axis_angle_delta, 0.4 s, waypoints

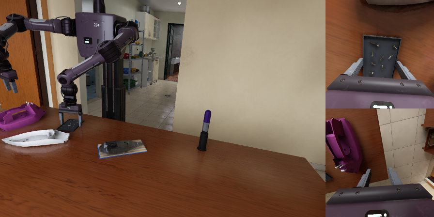R 402 -383 172, -19 -7 -98, -12 -99 10, 50. L 365 -8 14, 1 -3 -100, 28 -96 3, 96. Base. Camera 1186 750 493, -92 -23 -32, -27 96 8

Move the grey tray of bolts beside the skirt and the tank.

right position: 0.0 0.0 2.4; rotation: -0.91 0.42 0.03 0.1; gripper: 5.0
left position: 0.0 0.0 0.1; rotation: -1.00 -0.04 0.00 0.4; gripper: 11.0
base: 0.0 0.0 0.0
